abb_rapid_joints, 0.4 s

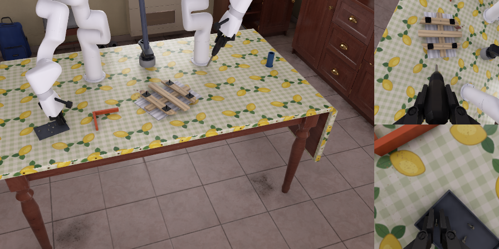R joints -18 17 -16 132 35 38 -124, 446 -543 793, 14 24 -96, 87 -48 0, 10. L joints 0 -22 -9 125 19 85 -78, 400 299 1079, -8 -38 -92, -92 -33 22, 31. Camera 1942 -414 1961, -72 25 -65, 31 95 3
T_ROB_R: MoveAbsJ [-18.1,17.2,-15.8,132.1,35.3,37.9,-123.7], vmax, fine, tool0;
T_ROB_R: g_MoveTo 10.0;
T_ROB_L: MoveAbsJ [0.5,-22.3,-8.5,125.1,18.7,84.8,-78.0], vmax, fine, tool0;
T_ROB_L: g_MoveTo 30.8;

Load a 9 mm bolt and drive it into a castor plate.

T_ROB_R: MoveAbsJ [-18.2,17.7,-15.6,132.1,35.7,37.5,-124.1], vmax, fine, tool0;
T_ROB_R: g_MoveTo 0.0;
T_ROB_L: MoveAbsJ [0.5,-22.4,-8.5,125.0,18.7,84.9,-78.0], vmax, fine, tool0;
T_ROB_L: g_MoveTo 0.0;
